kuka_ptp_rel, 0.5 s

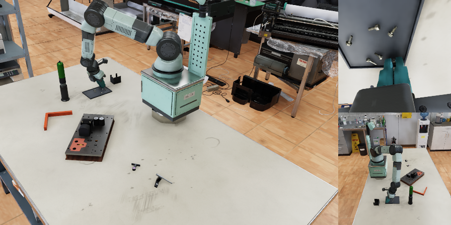R joints 46 64 -21 102 -11 25 -61, 126 -467 21, -41 -10 -91, 24 -97 0, 6. Camera 1001 1020 933, -59 -60 -54, -74 68 5

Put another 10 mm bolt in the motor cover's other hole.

PTP_REL {A1 -3.31, A2 -2.52, A3 -0.47, A4 3.35, A5 -3.41, A6 -2.93, A7 -2.31}
GRIP(0.0)
